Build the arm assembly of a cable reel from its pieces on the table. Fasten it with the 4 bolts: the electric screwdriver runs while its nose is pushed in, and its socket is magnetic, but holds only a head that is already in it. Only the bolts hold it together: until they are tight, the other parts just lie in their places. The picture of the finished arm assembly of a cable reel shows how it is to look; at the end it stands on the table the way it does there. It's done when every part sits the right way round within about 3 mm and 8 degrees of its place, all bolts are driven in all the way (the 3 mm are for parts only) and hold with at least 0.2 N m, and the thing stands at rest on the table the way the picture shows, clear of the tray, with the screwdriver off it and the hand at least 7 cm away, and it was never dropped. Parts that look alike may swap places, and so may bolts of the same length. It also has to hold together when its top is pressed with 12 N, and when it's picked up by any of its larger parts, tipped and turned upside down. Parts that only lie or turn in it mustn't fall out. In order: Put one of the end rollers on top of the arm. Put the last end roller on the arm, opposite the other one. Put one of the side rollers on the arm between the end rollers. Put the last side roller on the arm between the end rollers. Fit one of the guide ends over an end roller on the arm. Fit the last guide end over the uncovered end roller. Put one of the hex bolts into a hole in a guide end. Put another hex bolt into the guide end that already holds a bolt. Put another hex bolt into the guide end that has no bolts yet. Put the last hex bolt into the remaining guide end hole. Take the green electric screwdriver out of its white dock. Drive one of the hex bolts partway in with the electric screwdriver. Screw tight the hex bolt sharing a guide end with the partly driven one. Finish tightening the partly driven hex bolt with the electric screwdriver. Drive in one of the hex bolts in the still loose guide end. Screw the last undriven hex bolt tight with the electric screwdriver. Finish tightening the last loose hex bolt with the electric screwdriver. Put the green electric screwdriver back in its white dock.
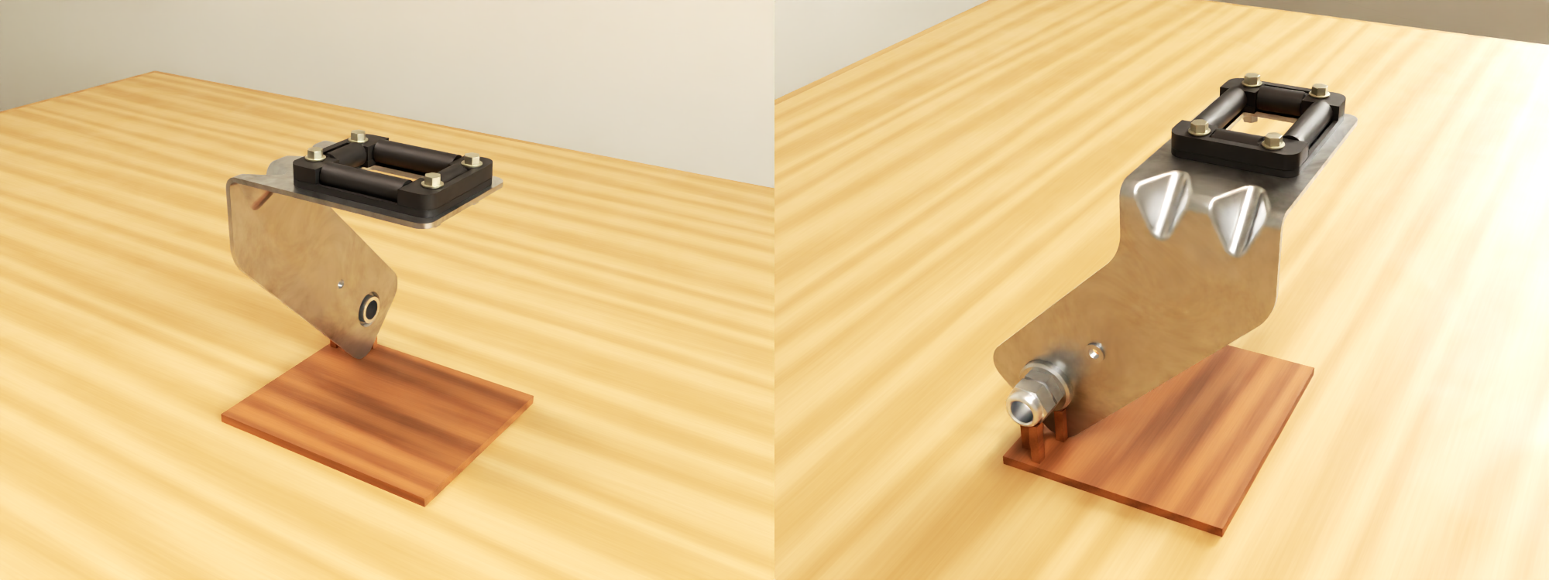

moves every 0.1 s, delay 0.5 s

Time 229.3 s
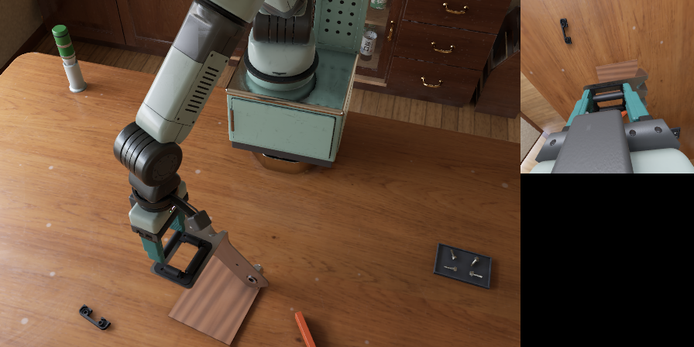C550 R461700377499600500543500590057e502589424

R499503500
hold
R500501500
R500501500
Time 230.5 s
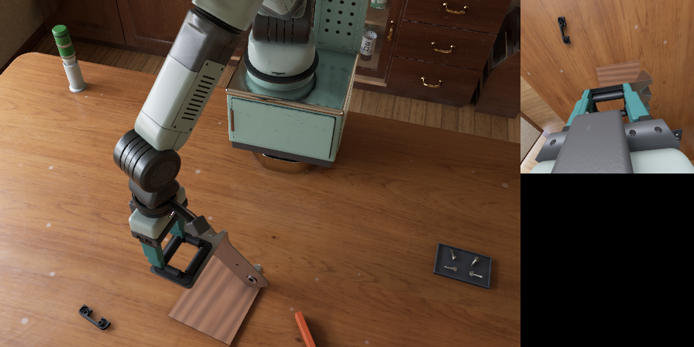C550 R460704377500600499543501590057e501591422

hold
hold
hold
hold
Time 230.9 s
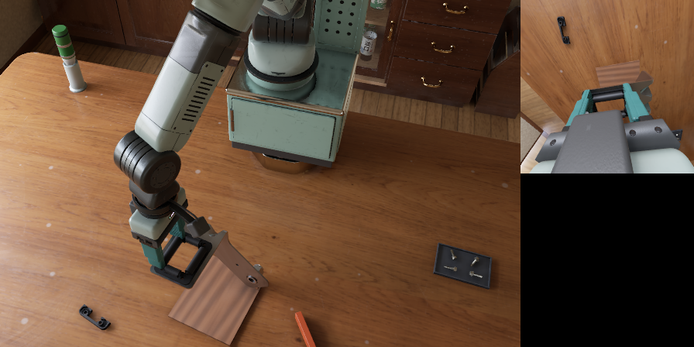C550 R460705377500600499543500590057e500591422

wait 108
R500501500500500500514
R500501500500500500507
hold
hold
hold
hold
R500499500
R500496500
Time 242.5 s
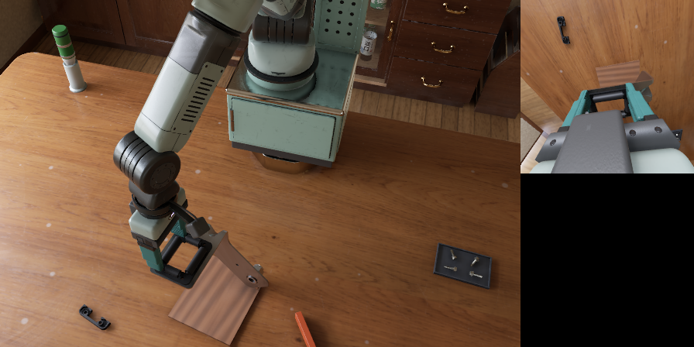C550 R460705377500600500543500590071e500591422

R500490500
R499484500
R498482505500497500524
R494484516500488500500
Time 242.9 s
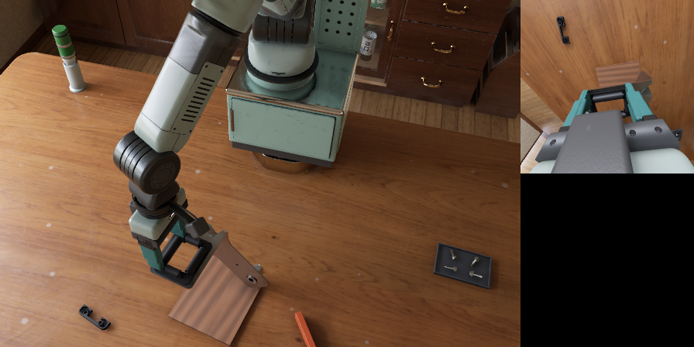C550 R460705377500600500543500590064e500591422

R489492529500480500500
R486506539500475500500
R485516544500474500500
R484519546500474500500
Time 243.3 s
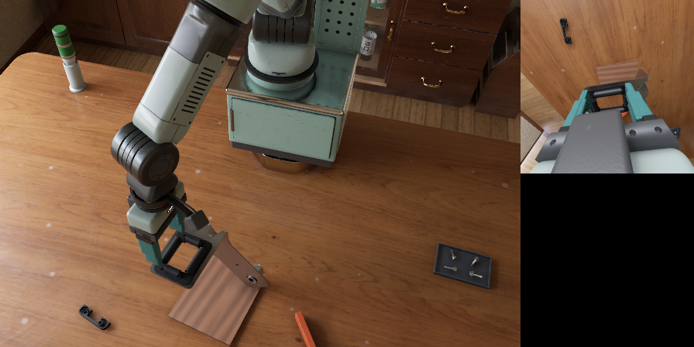C550 R460699378500600499541500591064e501588425

R483519547500473500500
R482519545500473500500
R481519544501473500500
R481520546501473500500
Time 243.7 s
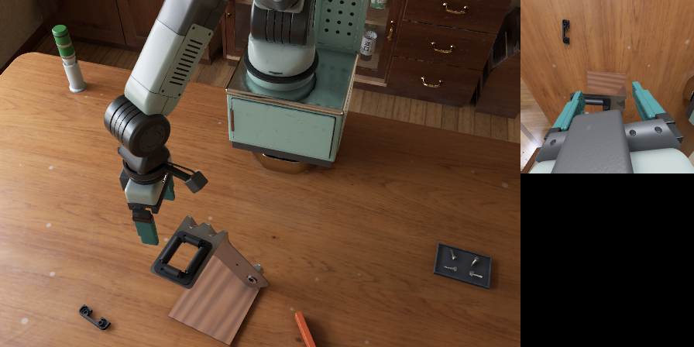C550 R454700393500600499508501600088e495583433

R481520547500473500500
R482519546500474500500
R482520547500473500500
R482521546500473500500
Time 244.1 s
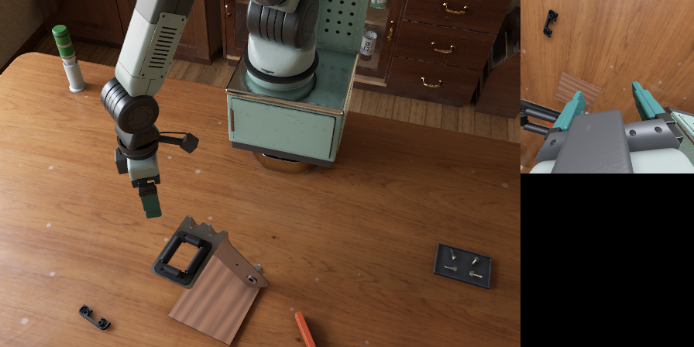C550 R447709413500600499468501595088e482582441

R482520546500473501500
R482519546501473501500
R483518546501474500500
R483519546500474500500
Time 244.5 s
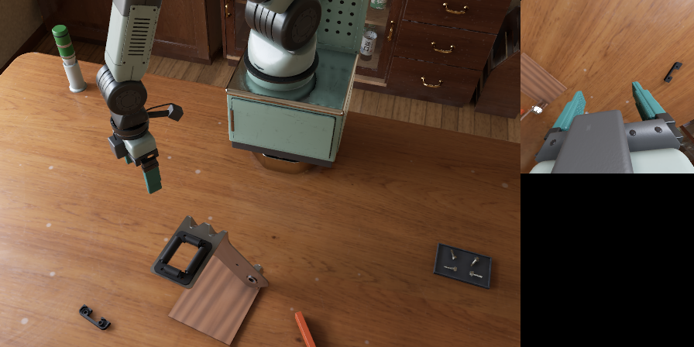C550 R440716431501600500437501578088e471583448

R482520546500473500500
R483520545500473500500
R484518541500476501500
R487517533500479501500
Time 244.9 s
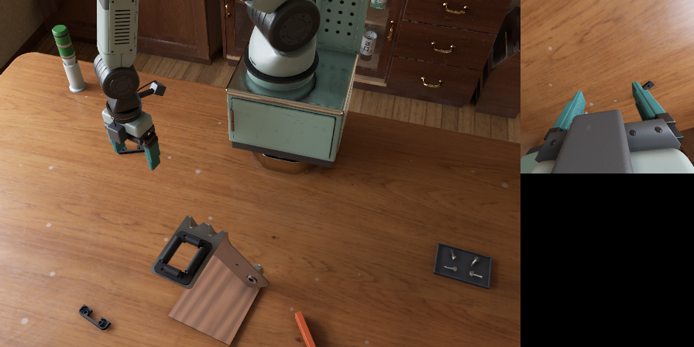C550 R432725451500600500412500547088e456588460

R491516522500483501500
R495514513501488500500
R497510507501494500500
hold
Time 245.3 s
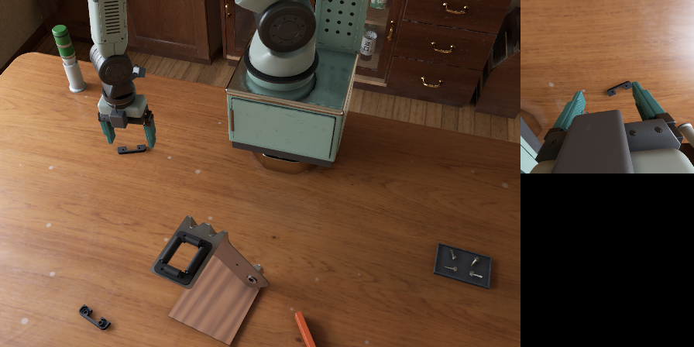C550 R424734472500600500400500505088e443596479

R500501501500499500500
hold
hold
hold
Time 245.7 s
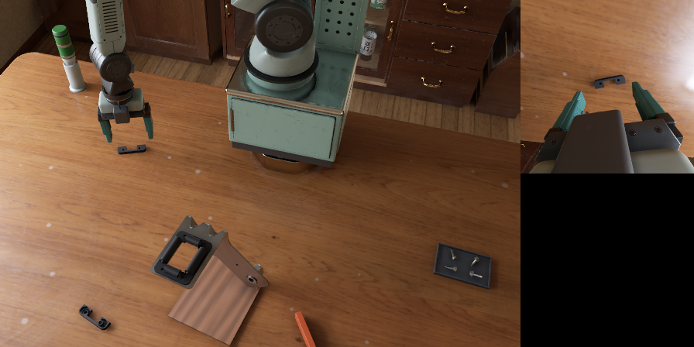C550 R421740479500600500401500486088e439601484

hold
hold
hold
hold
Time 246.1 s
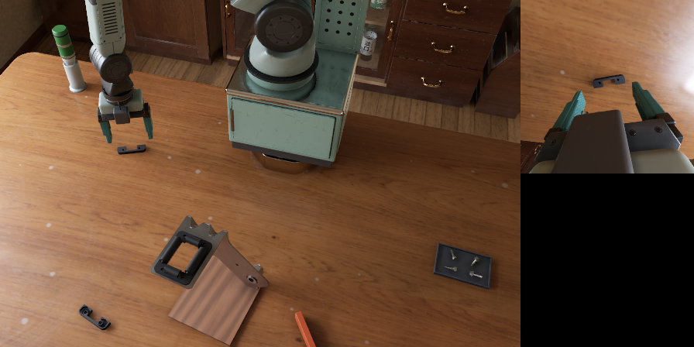C550 R421741479500600500401500485088e438602484

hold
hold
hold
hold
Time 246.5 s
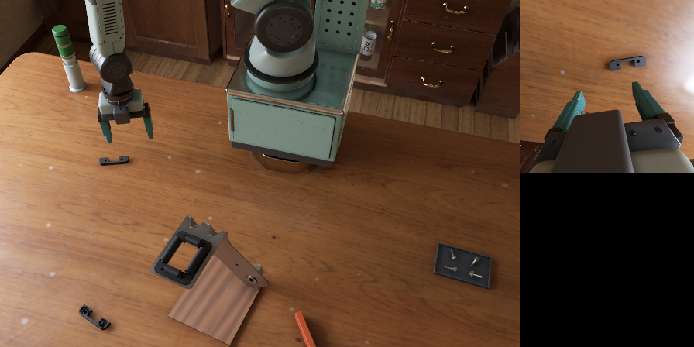C550 R421741479500600500401500485088e438602484

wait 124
R497499497
R492497492500501500500
R487496486
R483495482500501500500
R481497481500501500500
R482499483500501500500
R487503488500501500500
R493506493
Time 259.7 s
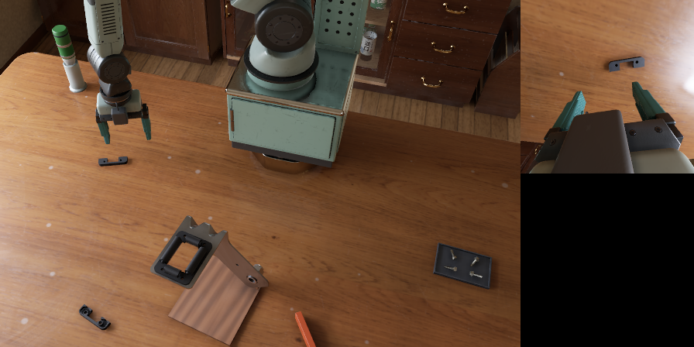C550 R419740477500600500401500485088e438602483

R498506497
hold
hold
hold
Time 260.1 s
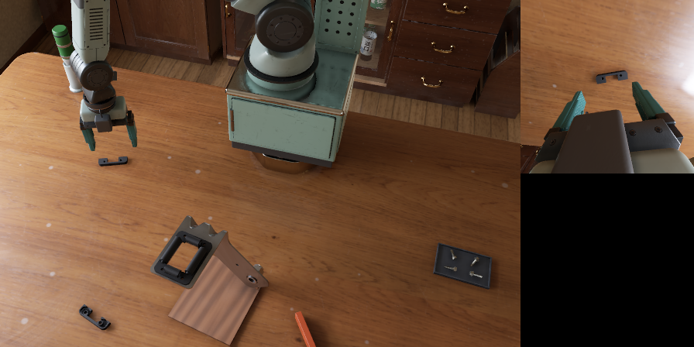C550 R411739470500600500401500487088e437604480

hold
hold
hold
hold
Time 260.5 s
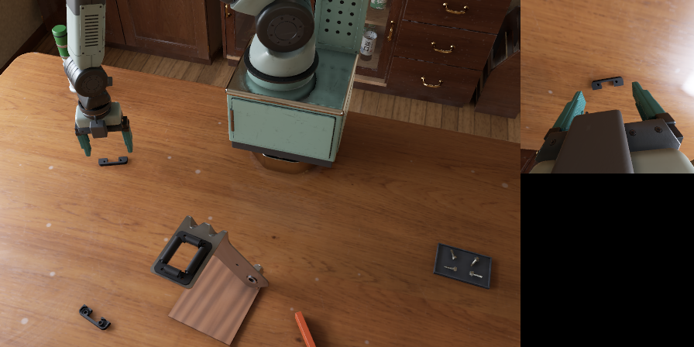C550 R411741468500600500401500487088e436605480

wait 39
R500506500500501500500
R500514500
R500518499
R500516499
R501513499
R500510500
R500508500
R500506501
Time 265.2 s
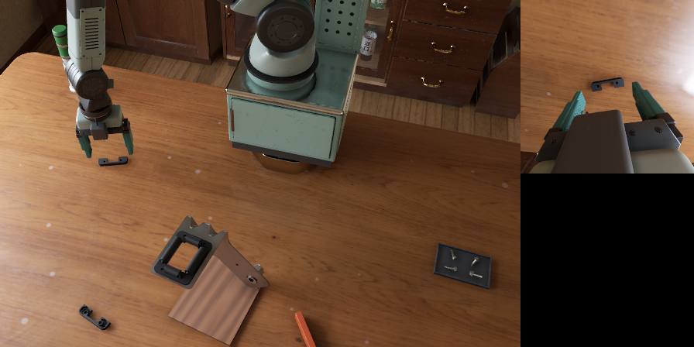C550 R411743468500600500401500488088e435607479

hold
R500501500
R499500500500500500460
R500500500500500500460
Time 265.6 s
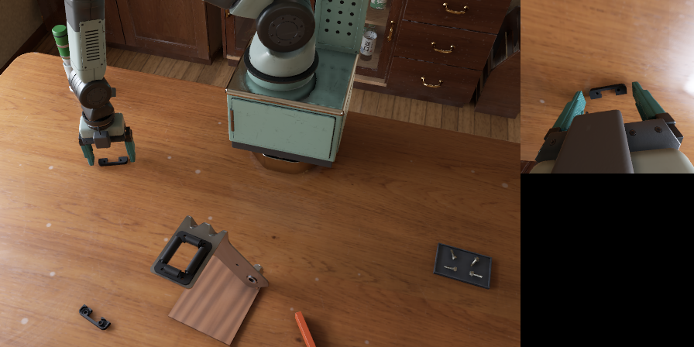C550 R411749468500600500401500488088e432612477

R500500500500500500460
R500500500500500500460
R500500500500500500460
R500500500500500500490
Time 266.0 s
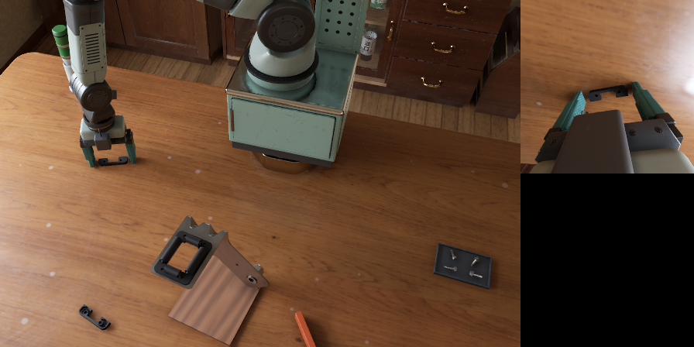C550 R411751468500600500401500488088e431614477

R500500500500500500490
R500500500500500500490
hold
hold
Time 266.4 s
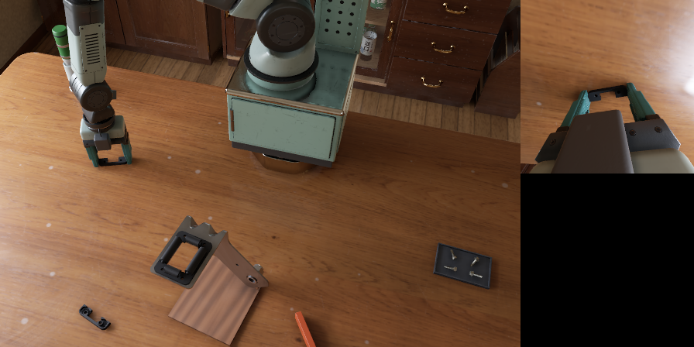C550 R411751468500600500401500488069e431614477

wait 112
R500497500
R500494500
R500489500
R501485498
R506479488500502500500
R512475476500504500500
R517474467500505500500
R519475463500506500500
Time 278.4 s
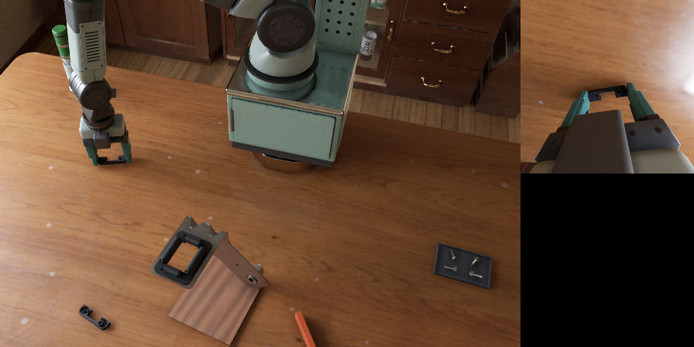C550 R411749468500600500401500488069e432613477

R520475462500506500500
R520473460500506499500
R520474461500506499500
R521475462500506500500
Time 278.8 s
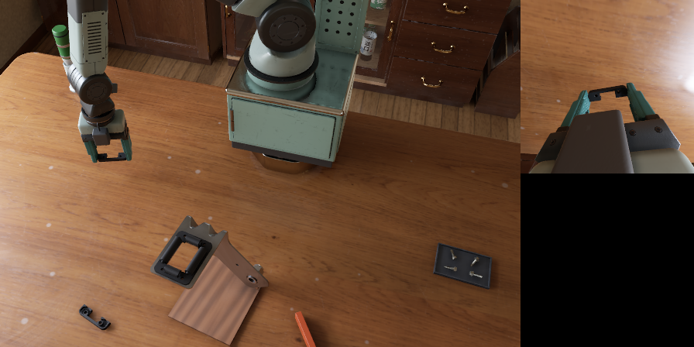C550 R414740461500600500400500492069e437605474

R521475461500506500500
R521475460500506500500
R521476462500506500500
R523475461500506499500
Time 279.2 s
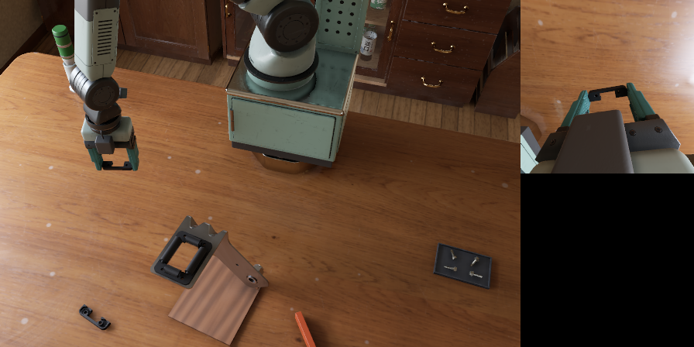C550 R424727442500600500400500502069e450593461

R522476461500507499500
R522476459500507500500
R521476459500507500500
R521477459500508500500
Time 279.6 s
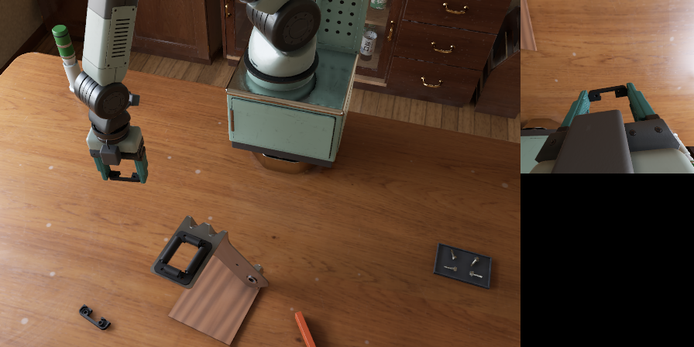C550 R432717427499600501401499510069e459588454

R521478458500508500500
R522480458500507500500
R522484459499505500500
R523486456499504500500
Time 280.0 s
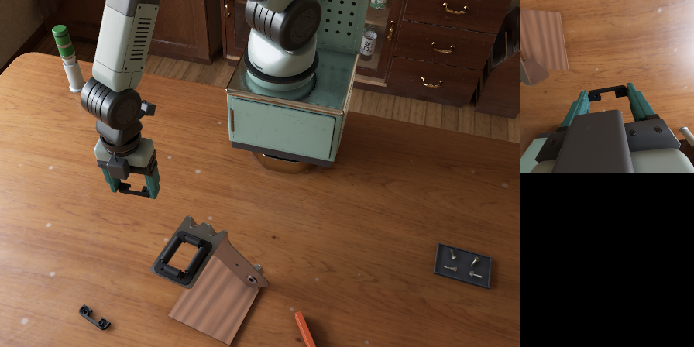C550 R441707410500600501402500520069e471583448

R521492455500505499500
R521499455500506499500
R519505462500505500500
R516507468500505500500
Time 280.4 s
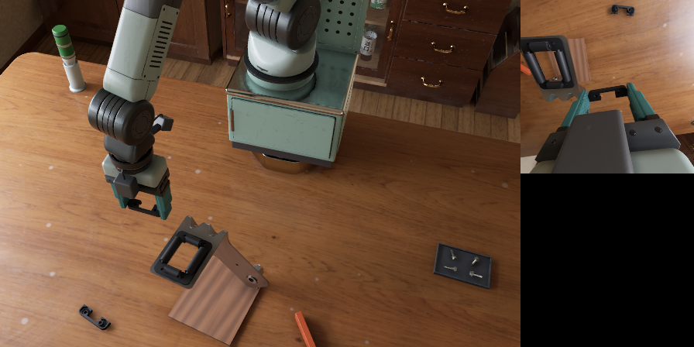C550 R451697392500600501405499531069e480582443

R509508480499504500500
R505509489
R501506496500501500500
hold
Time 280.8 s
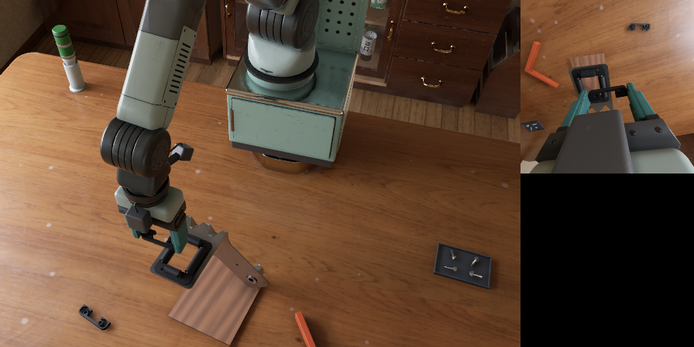C550 R460695373501600501408500539069e484586434

hold
hold
R500500500
hold
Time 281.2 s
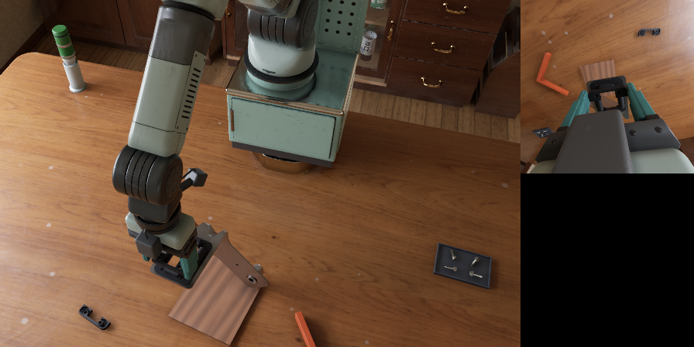C550 R464699366500600501410500543069e486591427

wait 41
R500502500
R500504499502500500500
R500505499
R500505499
R500504500
R500503500
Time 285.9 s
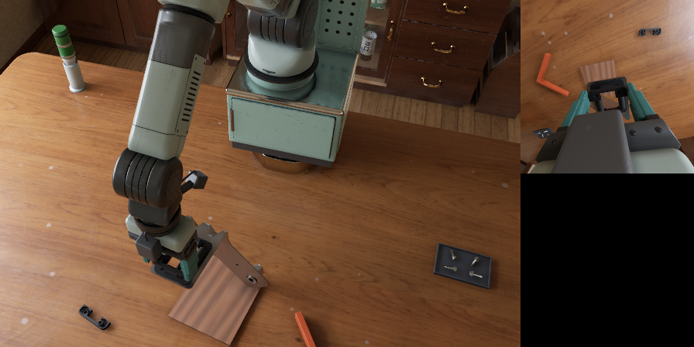C550 R464699365500600501410500543069e486591426

R500502500
hold
R500501500
R500502500
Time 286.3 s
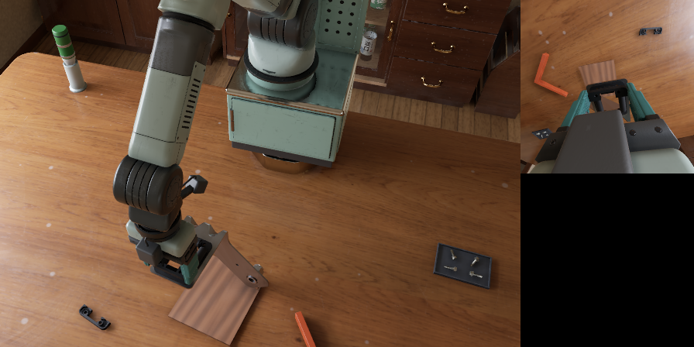C550 R464701365501600503410499543069e486593424

R500502500
hold
R500501500
R500502500
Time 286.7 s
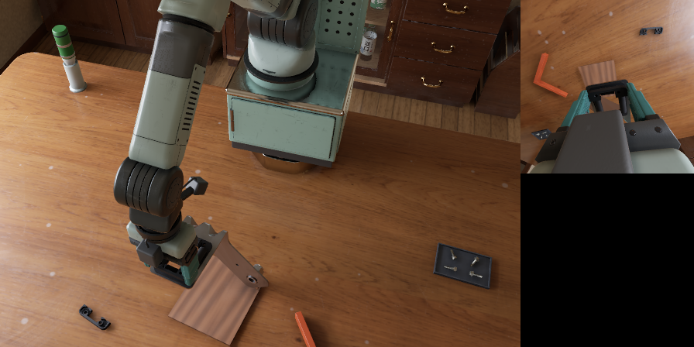C550 R464702365500600503410499543069e486593424

hold
R499501500
R499501501
R500502501
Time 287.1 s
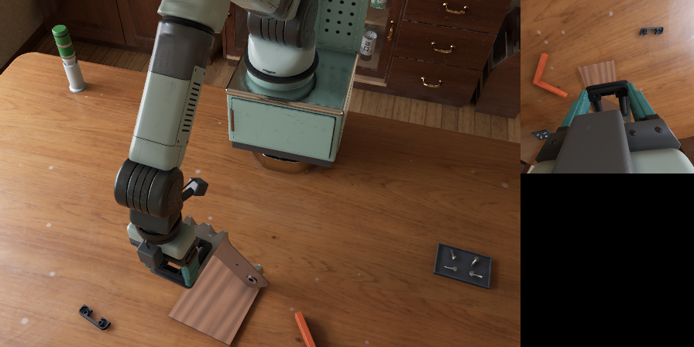C550 R464702365501600503410499543069e486594424

hold
R500502500
hold
R500501500
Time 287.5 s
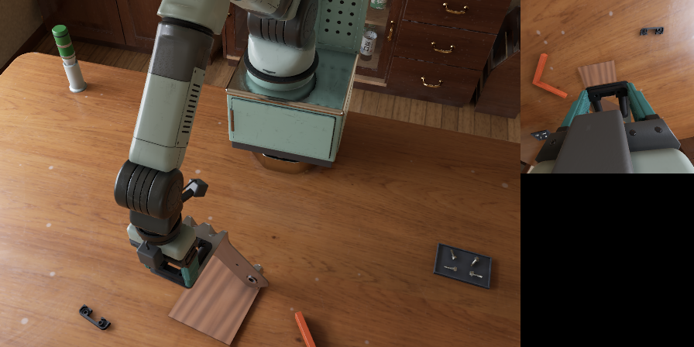C550 R464703365501600503410499543069e485594424

R501501500
R501502500
R500502500
R500502501
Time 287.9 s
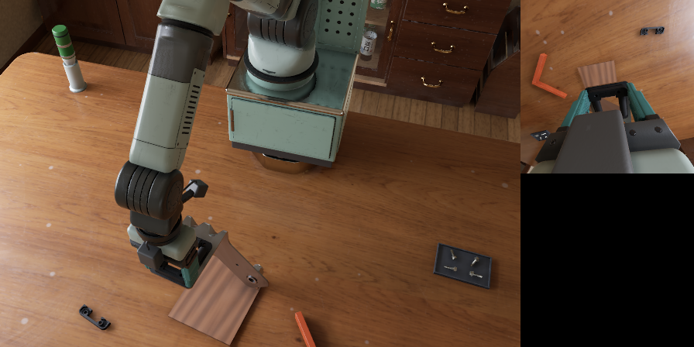C550 R464704365501600503410499543069e485594424

hold
hold
hold
hold
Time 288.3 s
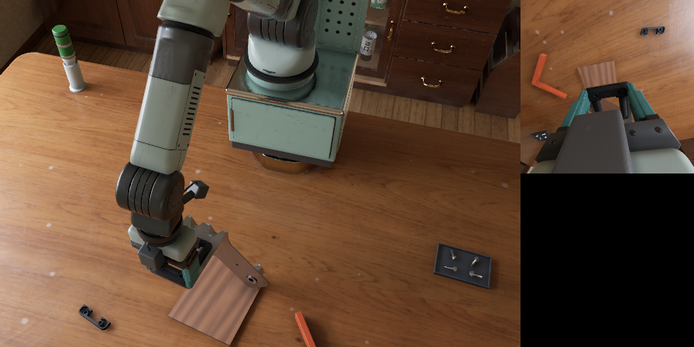C550 R464704365501600503410499543069e485594423

hold
hold
hold
hold
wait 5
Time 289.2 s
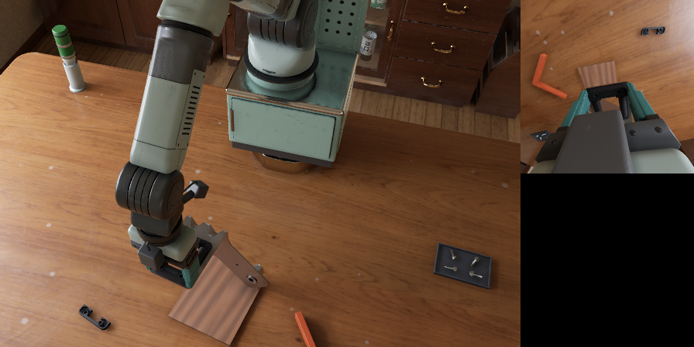C550 R464704365501600502410500543069e485594423

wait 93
R500502500501500500514
R500502500501500500509
hold
hold
hold
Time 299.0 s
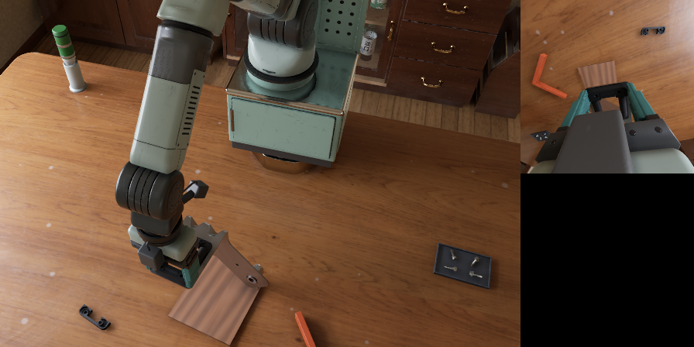C550 R464704365501600502410500543069e485594423

R500497500
R500494500
R500489500
R498486499499500500510e498494507
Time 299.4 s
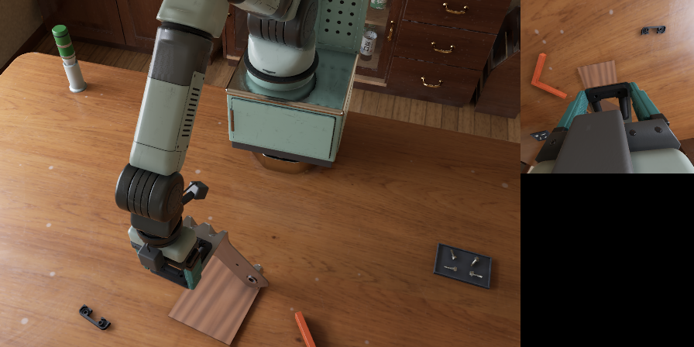C550 R464705365501600503410499543078e485595423

R485484499498501501500
R470485500497502502500
R460491499495502502500
R456500499494502503500
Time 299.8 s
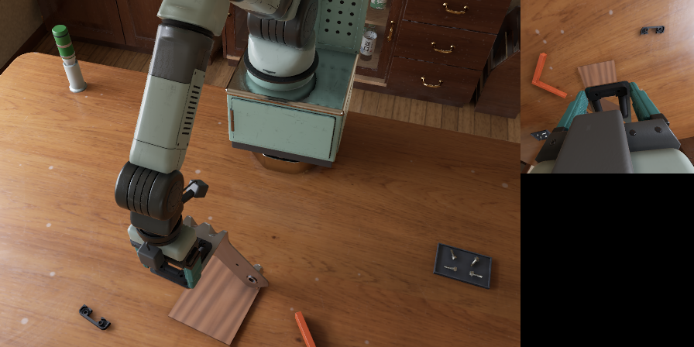C550 R464703365501600503410499543078e485594423

R456514499494503503500
R458526498493503503500
R464534498493503504500
R471538498493503504500
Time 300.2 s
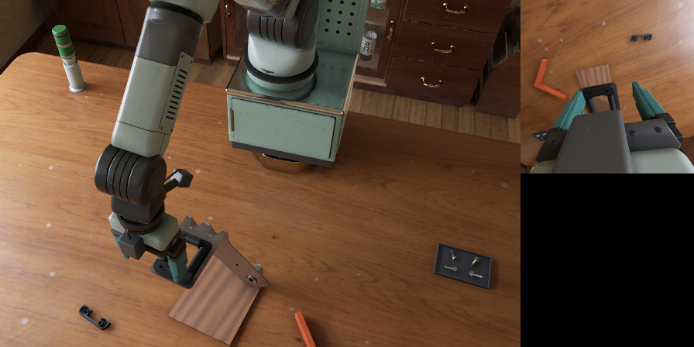C550 R453697365499600498411499545088e481592427

R475541498493502504500
R477542498494502504500
R478542498494503504500
R478542498494503504500
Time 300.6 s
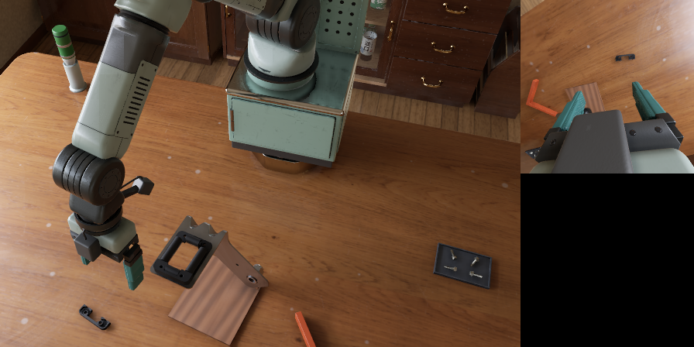C550 R437704364494599490412500548088e474596427

R481537499495502503500
R486531500496502502500
R492523500497501502500
R497514499
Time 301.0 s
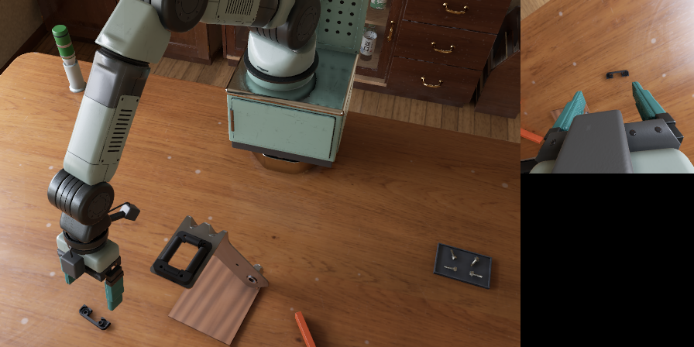C550 R426722363488598482414500552088e466606424

R499506499499500501500
R500502500
hold
hold
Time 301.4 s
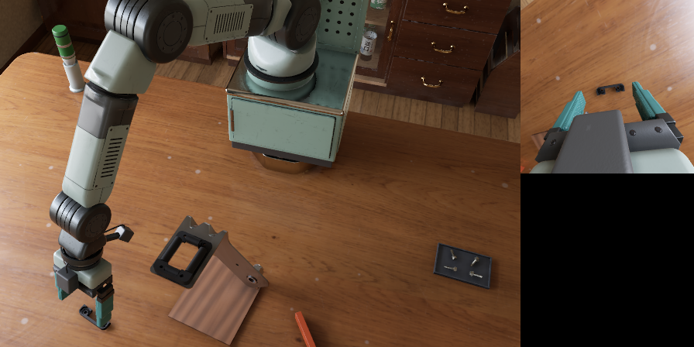C550 R419737363484596476416500554088e459618421

hold
hold
hold
hold
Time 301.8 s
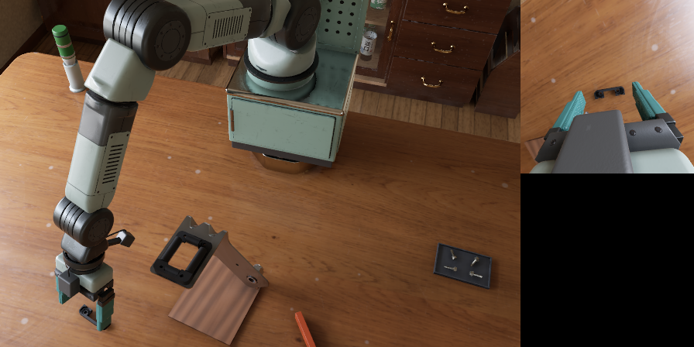C550 R418739363483595475416499554088e458621420

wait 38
R500501500
R502506503
R504511505
R504514506
R504515506
R503514505
R501511503
R501509501
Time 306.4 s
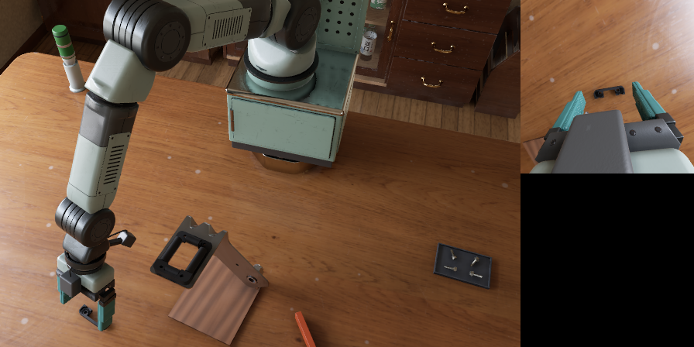C550 R419742364483595474416499554088e458621420

R500507500
R500505500
R499503501
R500502500
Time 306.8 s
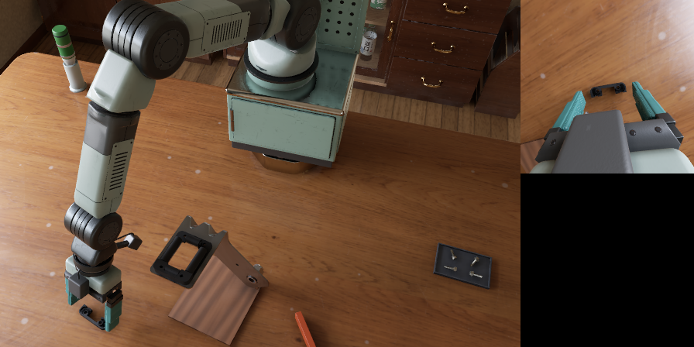C550 R420748366483595474416499554088e457625419

R500501500
hold
R500500500500500500460
R500500500500500500460
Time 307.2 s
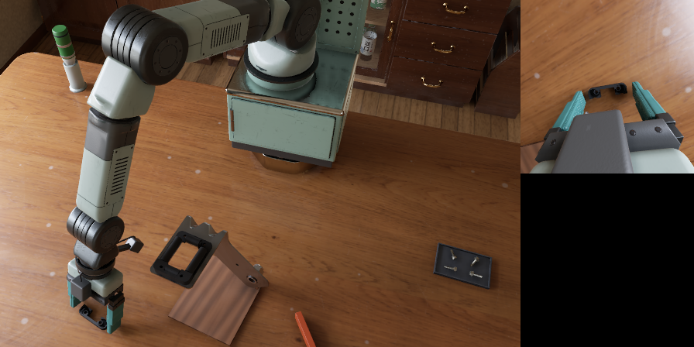C550 R420750366483595475416499554088e457626419

R500500500500500500460
R500500500500500500460
R500500500500500500490
R500500500500500500490
R500500500500500500490
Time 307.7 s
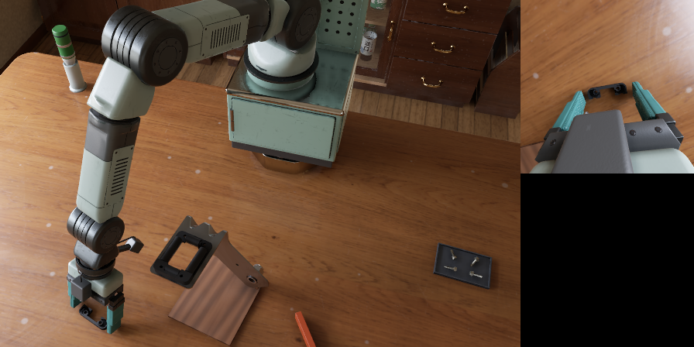C550 R420750366483595475416499554088e457627418

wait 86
R500499500
R500497500
R500494500
R499491503502499498500
R498491508505497496500
R498495516511493494500
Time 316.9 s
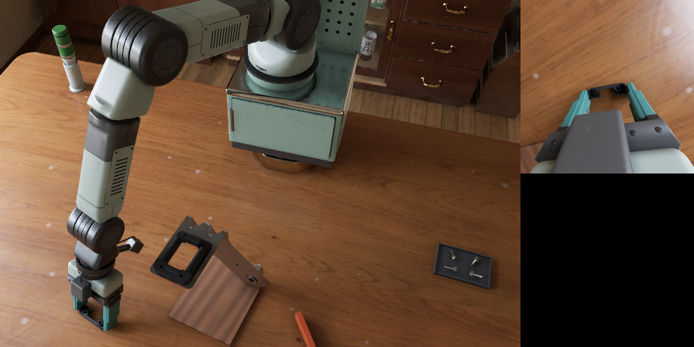C550 R420750366483595474416499554069e457627418

R498500524517489491500
R496502529520488490500
R496501530521488490500
R495500530523487491500
